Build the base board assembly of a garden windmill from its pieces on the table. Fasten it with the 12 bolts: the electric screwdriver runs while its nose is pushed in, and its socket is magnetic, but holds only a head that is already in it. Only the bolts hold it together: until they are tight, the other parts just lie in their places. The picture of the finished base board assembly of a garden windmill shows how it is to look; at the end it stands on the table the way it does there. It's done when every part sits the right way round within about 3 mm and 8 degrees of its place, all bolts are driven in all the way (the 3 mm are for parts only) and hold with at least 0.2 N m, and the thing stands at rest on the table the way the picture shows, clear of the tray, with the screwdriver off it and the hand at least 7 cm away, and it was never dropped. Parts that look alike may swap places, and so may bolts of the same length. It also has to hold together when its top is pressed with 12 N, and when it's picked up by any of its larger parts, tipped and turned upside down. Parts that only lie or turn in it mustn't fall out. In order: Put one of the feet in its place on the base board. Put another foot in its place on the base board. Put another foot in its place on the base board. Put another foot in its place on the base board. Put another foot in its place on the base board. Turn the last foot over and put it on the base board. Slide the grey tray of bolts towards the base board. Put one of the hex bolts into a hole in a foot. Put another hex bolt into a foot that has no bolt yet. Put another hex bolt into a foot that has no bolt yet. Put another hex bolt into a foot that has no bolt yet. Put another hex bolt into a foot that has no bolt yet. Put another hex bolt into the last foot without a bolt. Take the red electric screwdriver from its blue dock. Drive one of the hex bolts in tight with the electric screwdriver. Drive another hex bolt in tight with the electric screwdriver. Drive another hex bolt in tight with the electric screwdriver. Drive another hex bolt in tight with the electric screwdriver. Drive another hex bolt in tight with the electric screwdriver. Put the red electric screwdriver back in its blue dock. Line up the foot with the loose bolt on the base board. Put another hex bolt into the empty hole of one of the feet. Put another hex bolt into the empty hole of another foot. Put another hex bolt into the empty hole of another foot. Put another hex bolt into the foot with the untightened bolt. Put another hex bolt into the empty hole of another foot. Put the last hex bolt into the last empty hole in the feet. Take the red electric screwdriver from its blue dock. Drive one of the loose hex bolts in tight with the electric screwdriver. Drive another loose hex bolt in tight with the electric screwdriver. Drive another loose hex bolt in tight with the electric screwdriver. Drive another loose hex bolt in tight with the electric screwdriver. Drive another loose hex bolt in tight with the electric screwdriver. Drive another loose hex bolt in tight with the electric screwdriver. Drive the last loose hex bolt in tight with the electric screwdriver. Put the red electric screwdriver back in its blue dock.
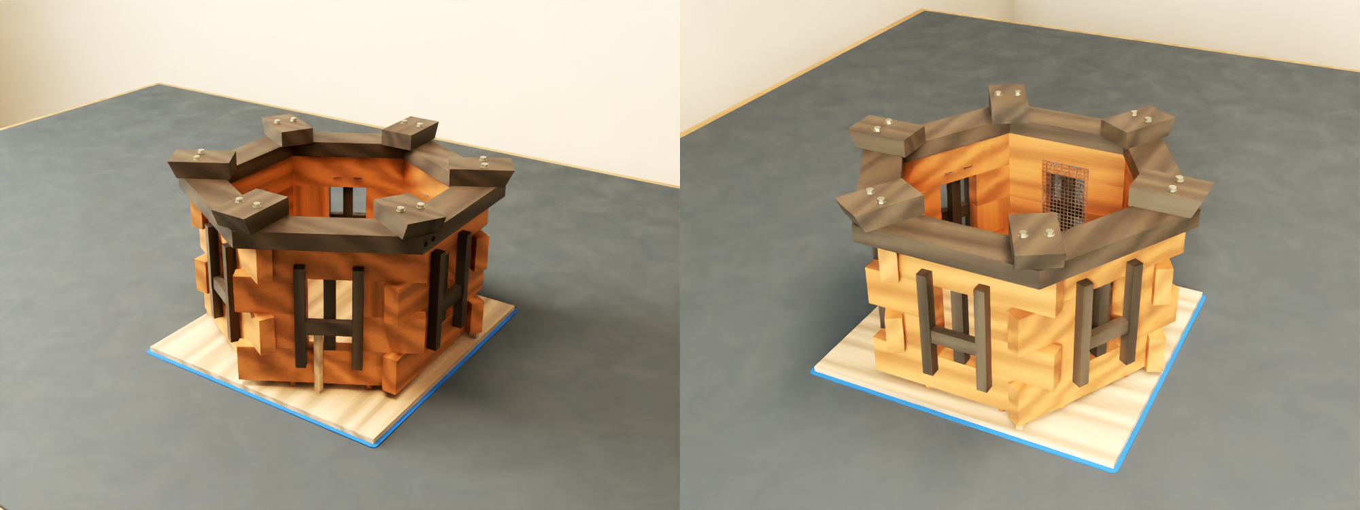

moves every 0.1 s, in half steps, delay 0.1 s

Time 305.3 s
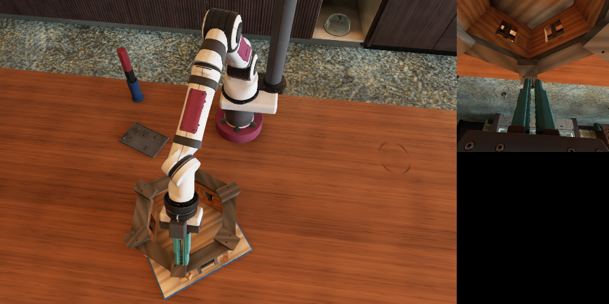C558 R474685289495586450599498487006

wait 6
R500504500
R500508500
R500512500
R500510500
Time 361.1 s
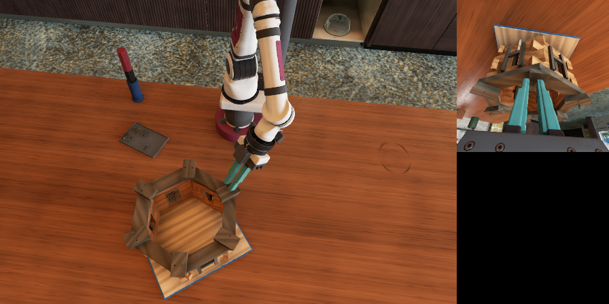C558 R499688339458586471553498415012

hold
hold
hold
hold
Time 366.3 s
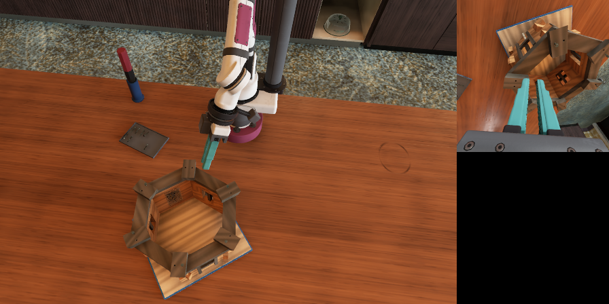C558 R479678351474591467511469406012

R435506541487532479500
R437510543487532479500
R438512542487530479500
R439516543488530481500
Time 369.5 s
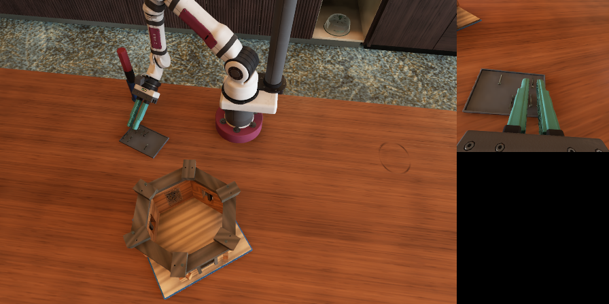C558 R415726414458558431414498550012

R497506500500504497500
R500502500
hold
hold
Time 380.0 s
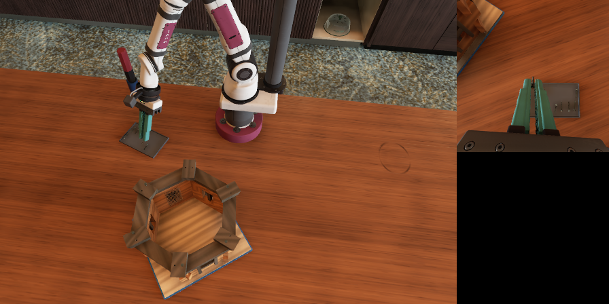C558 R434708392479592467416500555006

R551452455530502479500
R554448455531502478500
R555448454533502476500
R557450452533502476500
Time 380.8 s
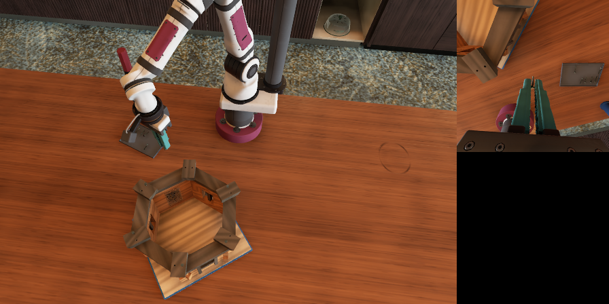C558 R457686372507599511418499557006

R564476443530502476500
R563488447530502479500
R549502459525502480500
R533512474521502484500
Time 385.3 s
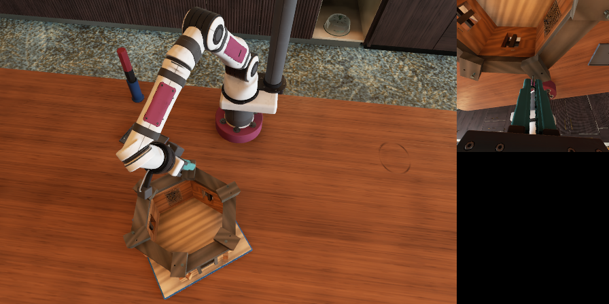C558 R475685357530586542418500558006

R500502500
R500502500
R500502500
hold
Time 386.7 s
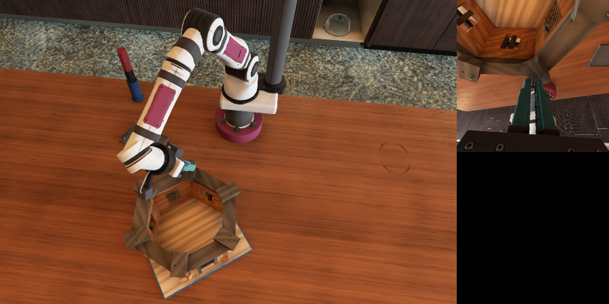C558 R475686357530586542418500558006

R500508500
R500506500500500500514
R500504500500500500506
hold
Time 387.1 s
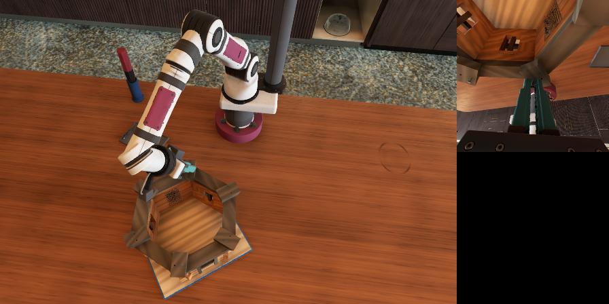C558 R475688357530586542418500558006

hold
hold
hold
hold
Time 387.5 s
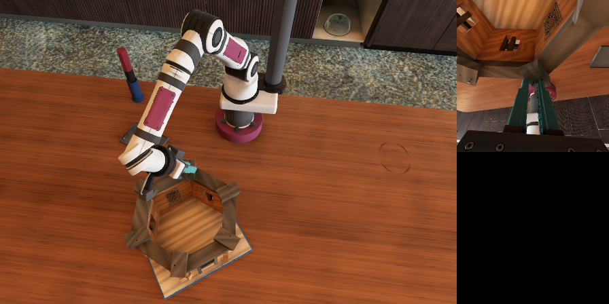C558 R475688357529586542418500558012

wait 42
R500498500
R500484500499500501500
R496470504497500503500
R480464520490502509500
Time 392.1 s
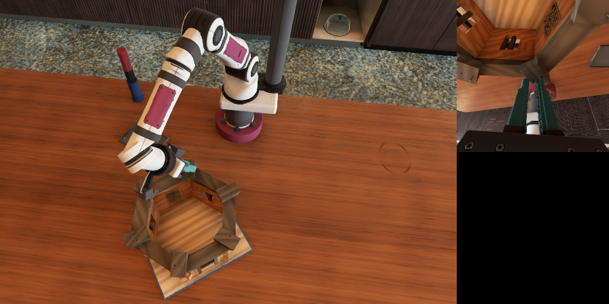C558 R475686357529586541418500558012

R462466539481504517500
R451474559476506521500
R444484576475504520540
R445492586475502520540
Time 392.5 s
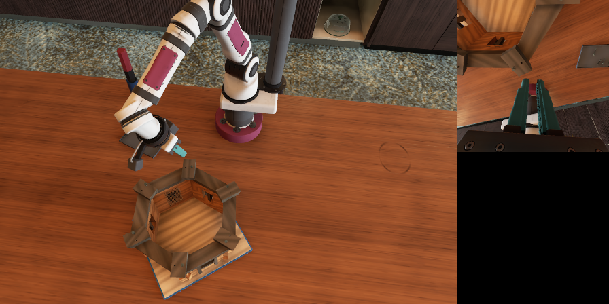C558 R465680368518595525421499561012

R449496590475502517540
R453500592475502517536
R459504592475502517500
R462506593475504517500
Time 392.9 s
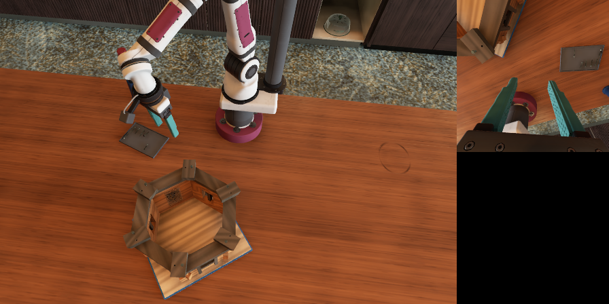C558 R457680385508599507422502562052

R465506596475506517500
R466508597475506520500
R469510597476506521500
R470512596476508521500
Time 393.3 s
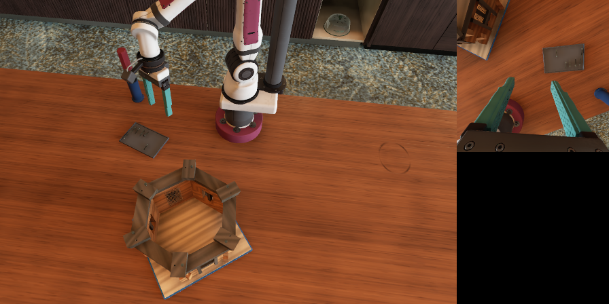C558 R449683407494598483424506565062

R473514596477510523500
R474518598479512524500
R476522596480514526500
R476524596480514526500
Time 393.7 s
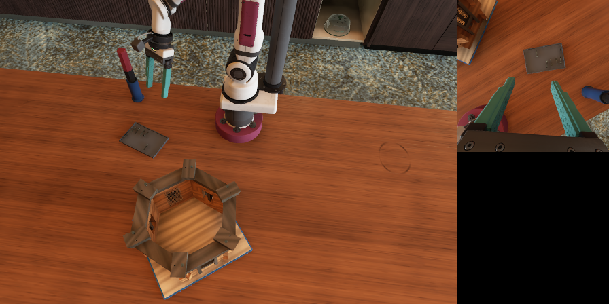C558 R443687426476591466428506569062

R476524593481516527500
R475526589483516529500
R474528588484516530500
R471530585486516529500
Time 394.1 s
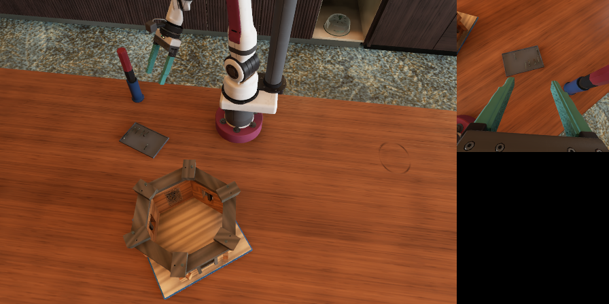C558 R439691442457580458434504575062

R468530579486516529500
R464532574485516532500
R462534571485516532500
R457534560486516529500
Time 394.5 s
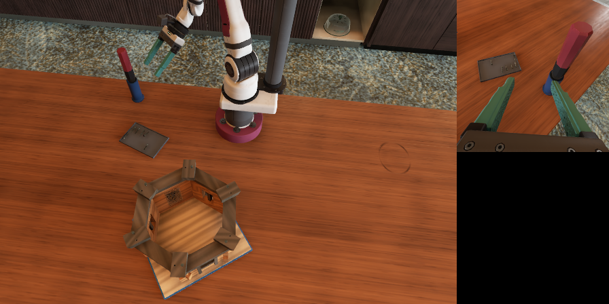C558 R431699459435560454442500582062

R455530545486514526500
R459520526489510521500
R467510508492506515500
R482504500494504508500
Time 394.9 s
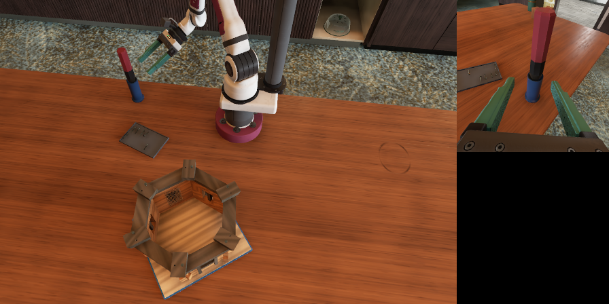C558 R423703465425547454447500585062

hold
hold
hold
R499500499
hold
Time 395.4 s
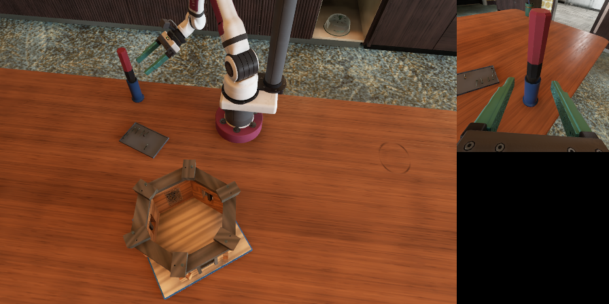C558 R422703465423544454449500586062

hold
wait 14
R497502500
R489506494
R477510486
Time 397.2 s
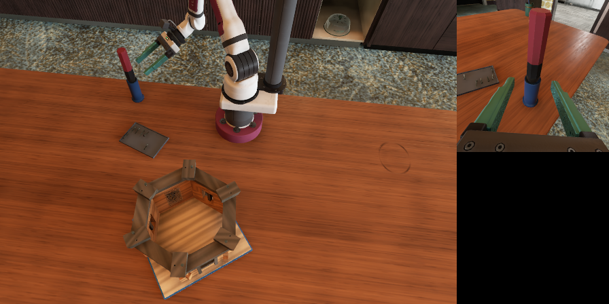C558 R420704464423544454449500586062

R467512481
R462510478
R462506478
R464502478
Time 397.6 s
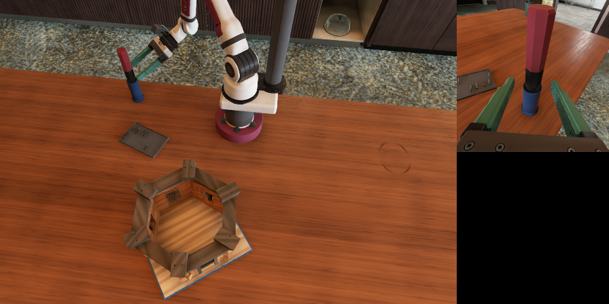C558 R414706460423544453448500586062

R473500484
R481500488
R489500494
R492500497
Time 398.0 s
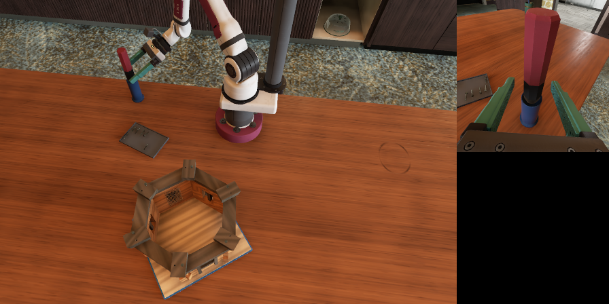C558 R409706457423544454448500586062

hold
hold
R500498500500498500460
R500498500500498500460
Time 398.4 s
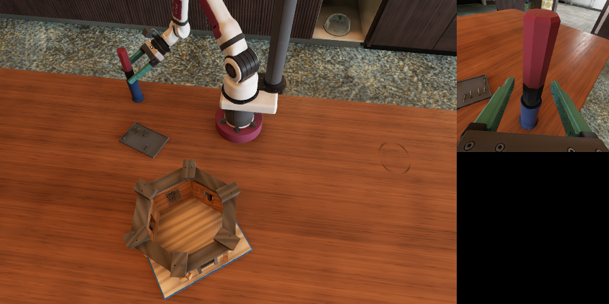C558 R408706457423544453448500586062

R500500500500500500460
R500500500500502500460
R500500500500500500460
R500500500500500500468
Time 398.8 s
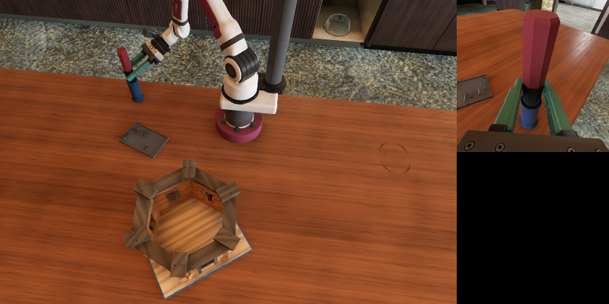C558 R408706457423544454448500586030

hold
hold
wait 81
R500488500
R500470500
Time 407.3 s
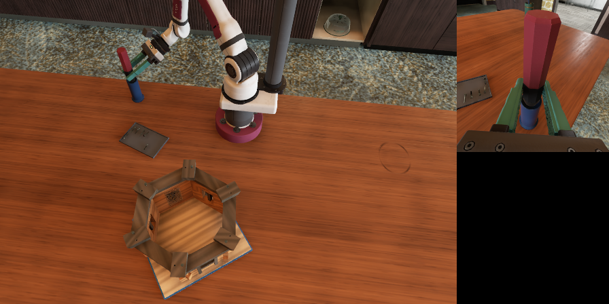C558 R408705457423544454448500586030

R500450500
R500434500
R500428500
R500428500
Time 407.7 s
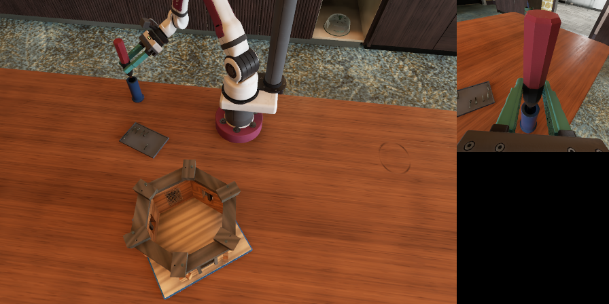C558 R408695457423544454449500586030

R500428497500498503500
R499428493500496503500
R503434468499490501500
R512442433500484500500
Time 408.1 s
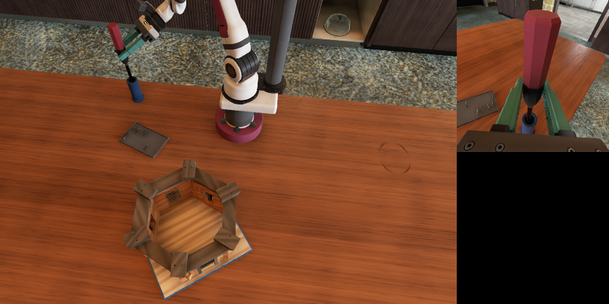C558 R408680455424544453447500585030

R517454407500482500500
R520464396499482499500
R522470392497482500500
R522472392497482500500
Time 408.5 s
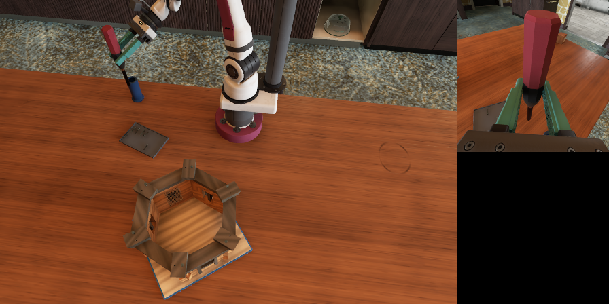C558 R412671436430545444438500578030

R522472392499482499500
R522474392499482499500
R522476392499482501500
R520476394499482501500
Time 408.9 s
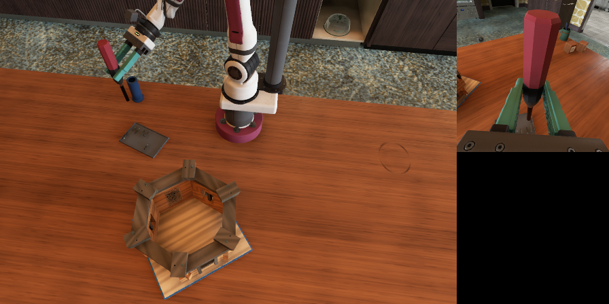C558 R416666411439546436428500569030

R520476394497482500500
R520478394497482500500
R522478392497482500500
R523478391497482500500
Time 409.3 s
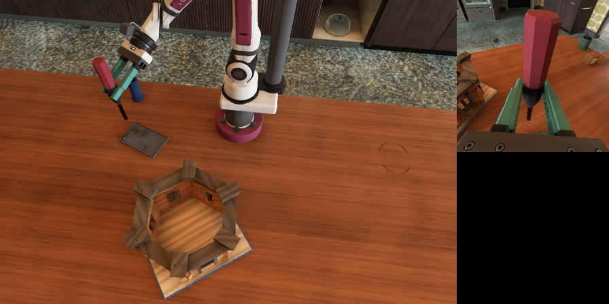C558 R420661388447546429420501560030

R523478391499484501500
R523480391499484501500
R525482392497484500500
R526482391497484500500
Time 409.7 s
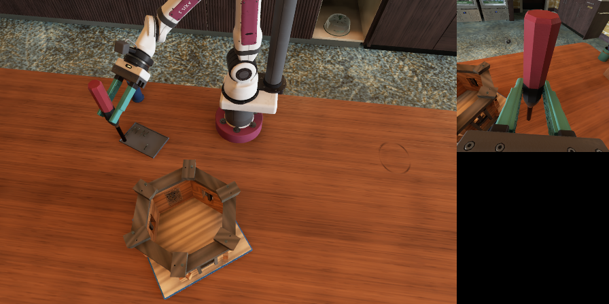C558 R425658365455546423414501551030

R526482394499484501500
R526484394499484501500
R525486392497484500500
R526490391497484500500
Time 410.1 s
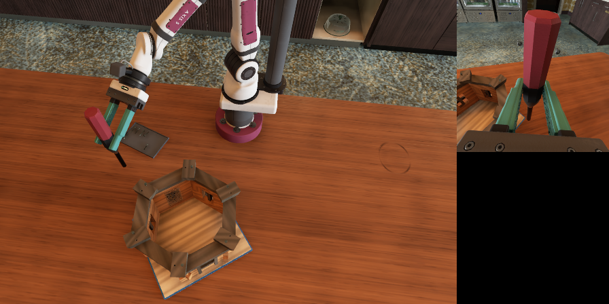C558 R429655346462546420410501543030

R528492393499484501500
R530492393499484501500
R530496396497486500500
R530502401497486500500
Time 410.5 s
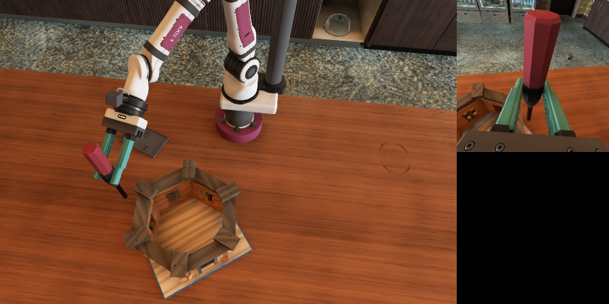C558 R435653320472546416405501532030

R526508415499486501500
R522514432499488501500
R515518454500490500500
R508520476
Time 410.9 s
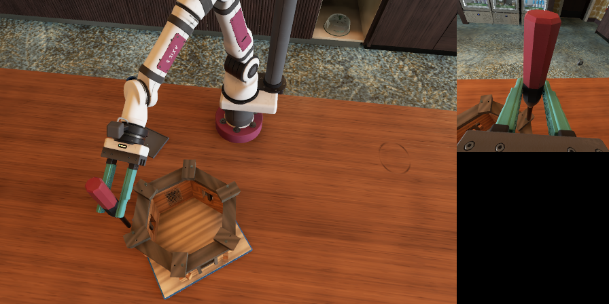C558 R440656306479545413403501524030

R503518492500496500500
R501514499
R500508500
hold
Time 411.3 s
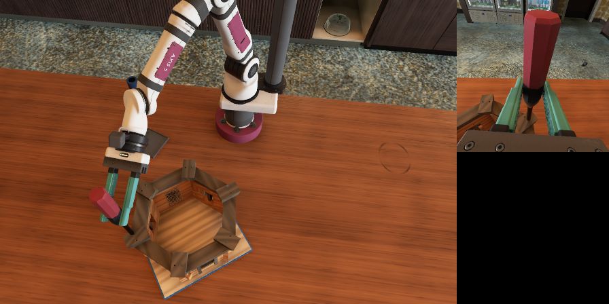C558 R440659304481545413402501522030

hold
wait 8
R500498500497500500500
hold
R500500500500500500500
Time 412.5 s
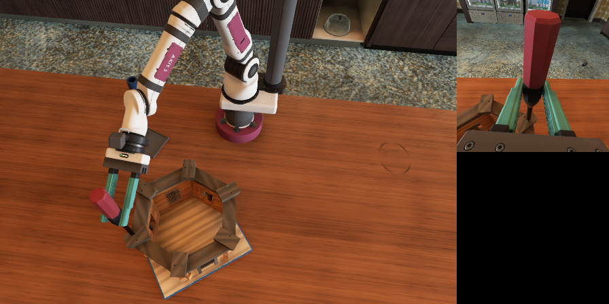C558 R440659304481545413402501522030

hold
hold
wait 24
R500498503
R498500504
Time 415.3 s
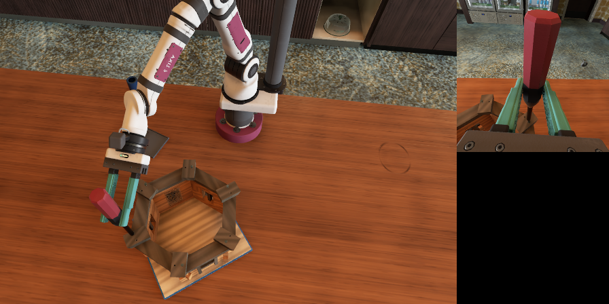C558 R440659304481545413402501522030

R498502504
R498504504
R498504504
R500504503
